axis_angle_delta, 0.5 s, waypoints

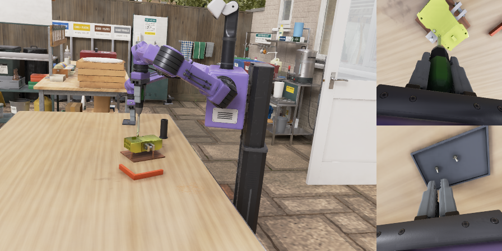R 562 -392 794, -5 0 -100, 2 -100 0, 9. L 428 112 1017, 0 0 -100, 26 97 0, 32. Base. Camera 132 1656 1320, 4 -97 -25, -100 -6 7

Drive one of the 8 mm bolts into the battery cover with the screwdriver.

right position: 1.0 -0.1 -0.8; rotation: 0.00 0.03 1.00 2.4; gripper: 0.9
left position: 0.0 0.0 0.1; gripper: 2.6
base: 0.0 0.0 0.0
